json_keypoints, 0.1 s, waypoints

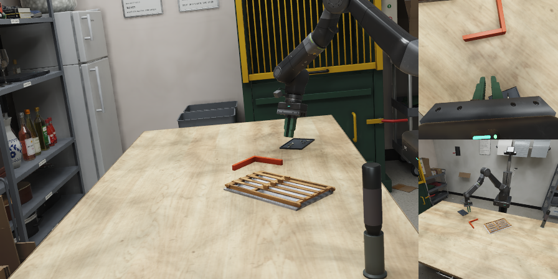R 528 -365 839, 21 24 -95, 73 -68 -1, 12. Base. Camera 613 1558 1312, 11 -97 -24, -99 -9 -11
{"arm": {"points": [502.4, -393.5, 952.4, 516.0, -354.0, 838.7, 539.6, -376.1, 838.5]}, "base": [0.0, 0.0, 0.000]}

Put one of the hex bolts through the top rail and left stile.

{"arm": {"points": [491.8, -479.9, 932.4, 507.4, -438.3, 819.7, 531.1, -460.3, 819.5]}, "base": [0.0, 0.6, 0.000]}
